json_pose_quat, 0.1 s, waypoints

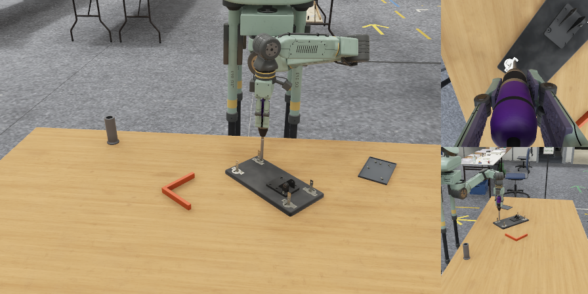R 581 2 188, -1 0 -100, 99 -14 -1, 36. Base. Camera 1823 -4 788, -86 -10 -50, -11 99 -1
{"arm": {"position": [0.581, 0.002, 0.188], "rotation": [0.002, -0.754, -0.657, 0.002], "gripper": 0.036}, "base": [0.000, 0.000, 0.000]}

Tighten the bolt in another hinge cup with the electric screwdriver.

{"arm": {"position": [0.582, 0.004, 0.182], "rotation": [0.002, -0.754, -0.657, 0.001], "gripper": 0.020}}
